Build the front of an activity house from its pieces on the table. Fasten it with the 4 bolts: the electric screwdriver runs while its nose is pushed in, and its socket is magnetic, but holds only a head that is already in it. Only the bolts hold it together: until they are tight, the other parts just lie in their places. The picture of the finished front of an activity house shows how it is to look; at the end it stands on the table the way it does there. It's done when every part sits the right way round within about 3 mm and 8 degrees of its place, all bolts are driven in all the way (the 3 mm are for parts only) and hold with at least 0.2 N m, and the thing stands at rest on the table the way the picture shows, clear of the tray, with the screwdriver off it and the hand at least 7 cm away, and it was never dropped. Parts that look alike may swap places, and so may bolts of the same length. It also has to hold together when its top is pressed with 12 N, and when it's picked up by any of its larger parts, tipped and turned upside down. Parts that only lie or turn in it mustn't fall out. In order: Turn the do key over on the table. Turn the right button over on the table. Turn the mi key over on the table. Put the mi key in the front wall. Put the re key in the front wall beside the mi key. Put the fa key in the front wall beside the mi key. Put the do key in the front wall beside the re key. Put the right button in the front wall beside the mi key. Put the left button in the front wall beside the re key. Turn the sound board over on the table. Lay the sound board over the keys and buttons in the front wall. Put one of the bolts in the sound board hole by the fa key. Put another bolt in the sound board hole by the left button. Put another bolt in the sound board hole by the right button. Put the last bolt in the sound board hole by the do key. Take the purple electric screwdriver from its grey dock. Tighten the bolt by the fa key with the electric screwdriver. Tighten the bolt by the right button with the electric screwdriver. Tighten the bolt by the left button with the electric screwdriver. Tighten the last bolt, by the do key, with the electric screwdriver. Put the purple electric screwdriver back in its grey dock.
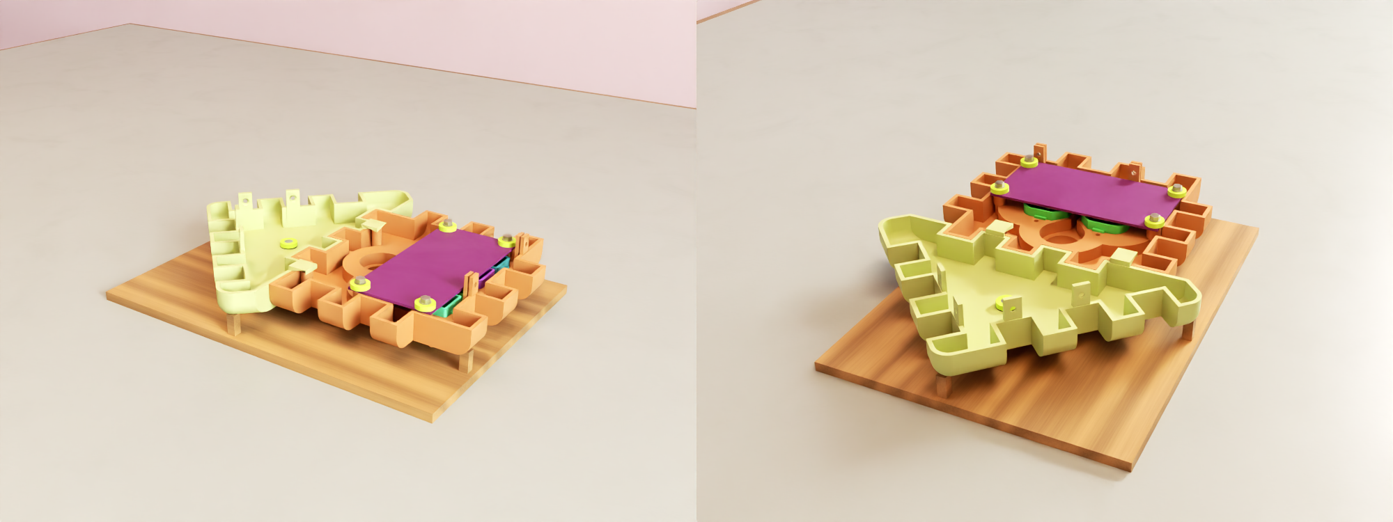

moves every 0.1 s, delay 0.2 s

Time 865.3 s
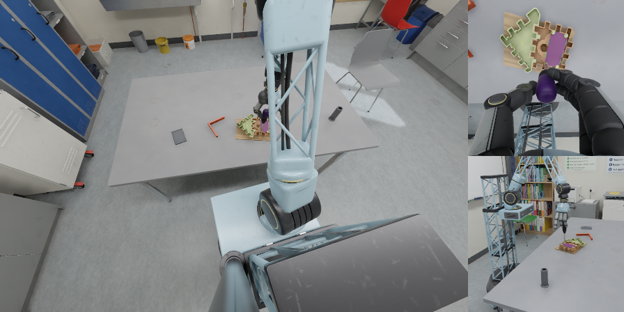C561 R544670408501600501600499509027t500474675i530509677m500524677r470595676e519516334

R503502515488500502500
R503503517488500502500
R503503517488500502500
R503504517488500501500
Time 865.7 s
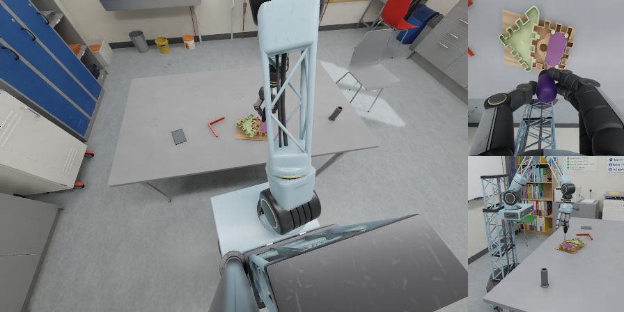C561 R546670414499599487600502509027t500474675i530510677m500524677r470595676e518523344

R502505516488500501500
R502506515488500502500
R503507515488500502500
R502508515489500502500
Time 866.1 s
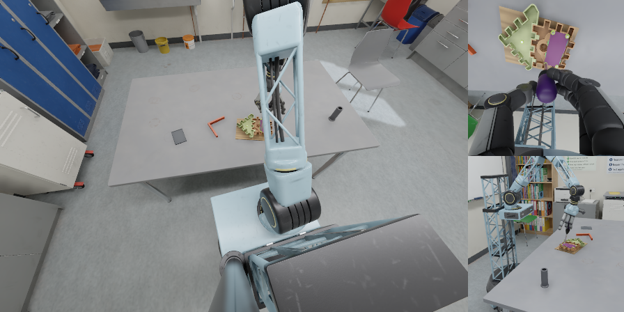C561 R546670421497596471599506509027t500474675i530510677m500524677r470595676e518534357

R501507513490500502500
R501503507493500501500
R501500502
R500496500499500500500
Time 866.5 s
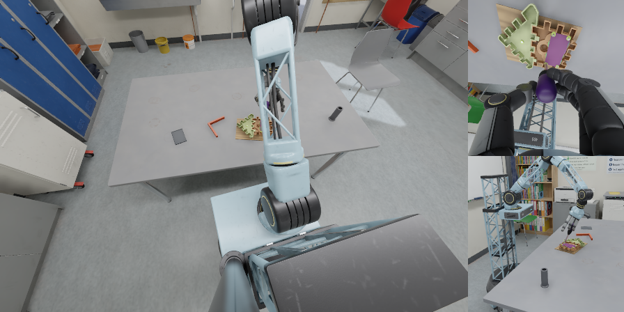C561 R547672426494590457599510507027t500474675i530510677m500524677r470595676e520544367

R500493500
R500493500
R500494499
hold
